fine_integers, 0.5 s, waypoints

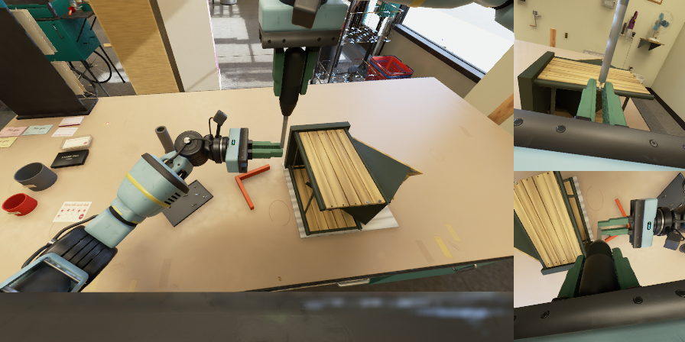R 518 -61 381, 1 0 -100, -11 99 0, 36. L 519 -51 217, -1 -100 0, -100 1 0, 10. Base. Head 0 52. Camera 178 0 569, 62 0 -79, 0 -100 0
51818,-6066,38069,-1732,31293,24,3580,51858,-5134,21719,12010,-12132,11992,1020,0,0,0,-9,9079

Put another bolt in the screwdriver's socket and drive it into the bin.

51824,-6069,38110,-1717,31368,29,2590,51869,-3563,21346,11964,-12179,11936,1019,-2,45,5,-10,9079
